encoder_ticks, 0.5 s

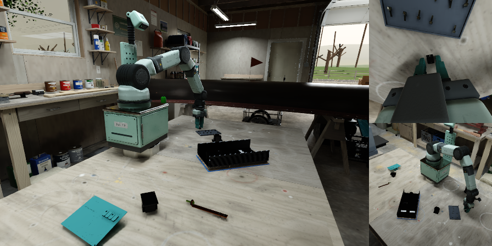R joints -79 67 -4 80 6 34 100, 133 515 18, 0 0 -100, -48 -88 0, 28. Camera 613 -800 418, -40 88 -26, 91 42 1
1153,2807,2006,2957,2116,2431,3190,28

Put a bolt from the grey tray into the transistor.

1199,2760,2042,3004,2130,2418,3151,31
